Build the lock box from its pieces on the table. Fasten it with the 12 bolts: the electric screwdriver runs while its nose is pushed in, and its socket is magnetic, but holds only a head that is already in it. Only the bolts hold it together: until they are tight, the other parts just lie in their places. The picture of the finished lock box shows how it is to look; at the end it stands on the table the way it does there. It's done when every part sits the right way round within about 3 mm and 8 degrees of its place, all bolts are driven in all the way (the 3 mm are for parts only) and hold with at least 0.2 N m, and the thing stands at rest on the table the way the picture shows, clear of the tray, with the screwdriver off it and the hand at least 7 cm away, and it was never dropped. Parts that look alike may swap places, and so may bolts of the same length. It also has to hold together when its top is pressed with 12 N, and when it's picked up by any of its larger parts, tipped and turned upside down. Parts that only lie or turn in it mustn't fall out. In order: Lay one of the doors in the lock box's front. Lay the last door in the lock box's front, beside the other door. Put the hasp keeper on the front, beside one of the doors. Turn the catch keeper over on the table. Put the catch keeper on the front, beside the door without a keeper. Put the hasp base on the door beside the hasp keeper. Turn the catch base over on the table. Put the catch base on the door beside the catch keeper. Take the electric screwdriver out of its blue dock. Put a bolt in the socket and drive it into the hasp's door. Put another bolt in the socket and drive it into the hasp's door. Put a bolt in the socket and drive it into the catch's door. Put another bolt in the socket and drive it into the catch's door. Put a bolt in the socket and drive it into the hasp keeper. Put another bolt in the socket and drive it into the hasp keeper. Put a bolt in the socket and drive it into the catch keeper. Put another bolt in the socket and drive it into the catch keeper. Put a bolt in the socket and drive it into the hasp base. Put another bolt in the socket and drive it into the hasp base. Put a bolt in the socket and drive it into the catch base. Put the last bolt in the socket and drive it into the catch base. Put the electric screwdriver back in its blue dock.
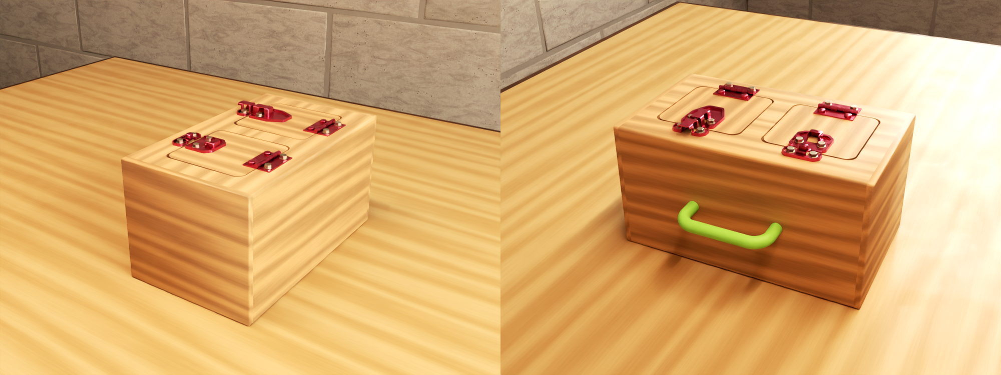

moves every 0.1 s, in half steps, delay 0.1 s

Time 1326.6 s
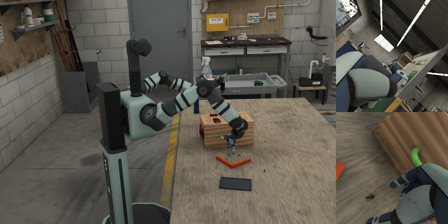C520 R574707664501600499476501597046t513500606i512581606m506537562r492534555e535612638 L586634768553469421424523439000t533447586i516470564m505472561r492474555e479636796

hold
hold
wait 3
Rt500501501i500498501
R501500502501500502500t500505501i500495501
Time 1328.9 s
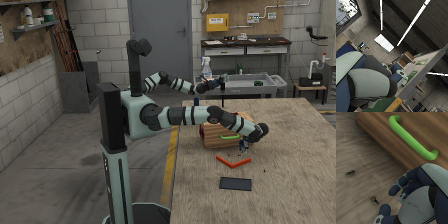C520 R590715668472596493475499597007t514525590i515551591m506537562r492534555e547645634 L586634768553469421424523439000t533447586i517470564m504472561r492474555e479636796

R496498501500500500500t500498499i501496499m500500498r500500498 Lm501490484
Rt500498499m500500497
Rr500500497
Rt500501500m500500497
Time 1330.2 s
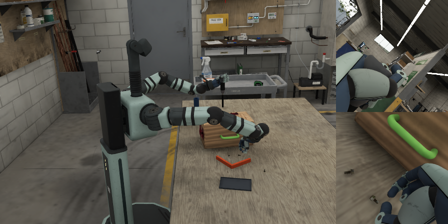C520 R590715668472596494475499597005t514525590i516547591m506537556r492535550e547645634 L586634768553469421424523439000t533447586i516470564m505472561r492474555e479636796

R489506497
R485512499500496500500
R485516501
R487518500500496500500
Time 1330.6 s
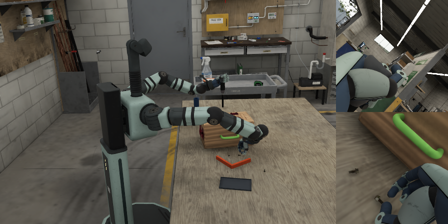C520 R588717668472596493473499596005t514525590i516547591m506537556r492535550e547646634 L586634768553469421424523439000t533447586i516470564m505472561r492474555e479636796

R489518499
R491516499
R496510499
R496504499
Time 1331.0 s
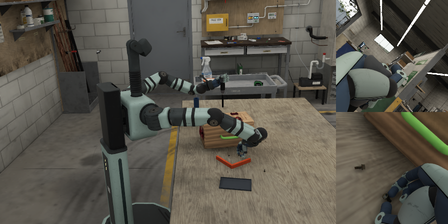C520 R587721667472596493472499596005t514525589i516547591m506537556r492535550e547647635 L586634768553469421424523439000t533447586i516470564m505472561r492474555e479636796

hold
hold
R496502501
hold
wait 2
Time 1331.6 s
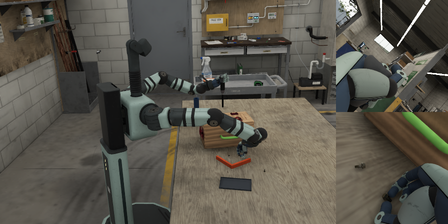C520 R587721667472596492472499596004t515525589i516547590m506537556r492535550e547648635 L586634768553469421424523439000t533447586i516470564m505472561r492474555e479636796

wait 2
Ri500498500
Rt500503499i500496498
Rt500505499i501495498m500501498r500501499
Rt500505499i501496498r500501498 Li501494478
Rt500504499i501497499
Rt500503500i501495500m500500499
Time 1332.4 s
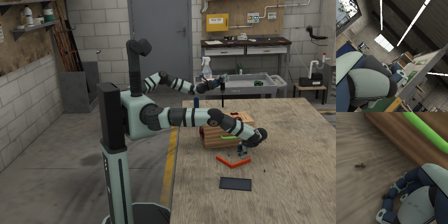C520 R587721668472596492472499596000t515529588i517542589m506538554r492536548e547648635 L586634768553469421424523439000t533447586i517470564m505472561r492474555e479636796

Rt500504500i500494499r500500499
hold
Rt500505499i499495497m500500499
Rt501506498i498495497
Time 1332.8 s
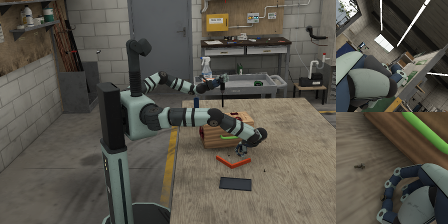C520 R587721668472596493472499596000t515529589i520540590m506538553r492536547e547648635 L586634768553469421424523439000t533447586i517470564m505472561r492474555e479636796

hold
Rt501508498i501493495
hold
Rt501507498
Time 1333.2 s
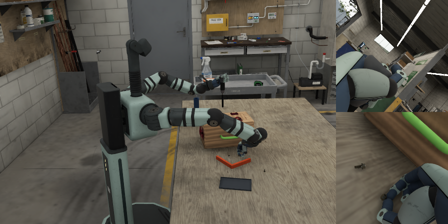C520 R587721668472596493472499596000t515529589i516541591m506538553r492536547e547648635 L586634768553469421424523439000t533447586i517470564m505472561r492474555e479636796

Ri502492495
R496500499
hold
R496496499 Lm500490483
R496490499
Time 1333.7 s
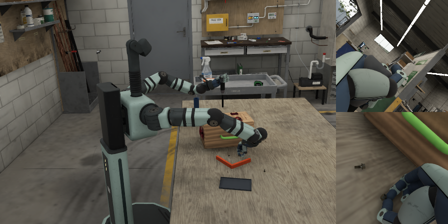C520 R587721668472596493472499596000t515529589i516541591m506538553r492536547e547648635 L586634768553469421424523439000t533447586i517470564m505472561r492474555e479636796

R496486499i502492494
R496482499
R496484499 Li500493478
R496488499
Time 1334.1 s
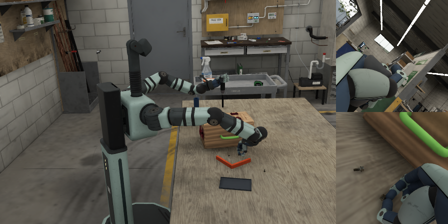C520 R587718667472596493472499596000t515529590i516541591m506538553r492536547e547646634 L586634768553469421424523439000t533447586i517470564m504472561r492474555e479636796

hold
hold
hold
hold
Lm501490484
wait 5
Ri502492493
hold
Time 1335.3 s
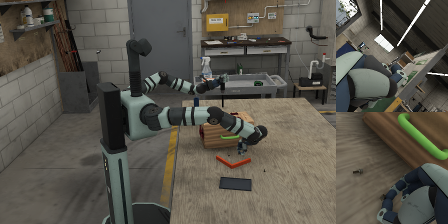C520 R587718667472596493472499596000t515529590i516541591m506538553r492536547e547645634 L586634768553469421424523439000t533447586i516470564m505472561r492474555e479636796

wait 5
Lt495490494
Rt501506498
hold
Li501494478
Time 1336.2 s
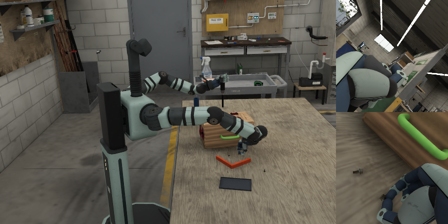C520 R587718667472596493472499596000t515529590i516541591m506538553r492536547e547645634 L586634768553469421424523439000t532447586i516470564m505472561r492474555e479636796

Rt501507498
hold
Lt496490494
Ri502491493
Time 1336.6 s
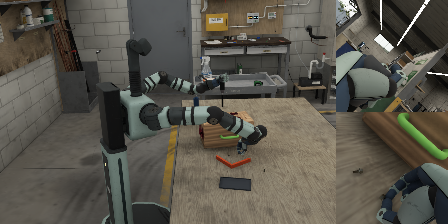C520 R587718667472596493472499596000t515530590i516541591m506538553r492536547e547645634 L586634768553469421424523439000t532446586i517470564m505472561r492474555e479636796

Rt501506498
hold
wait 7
Ri502491492
hold
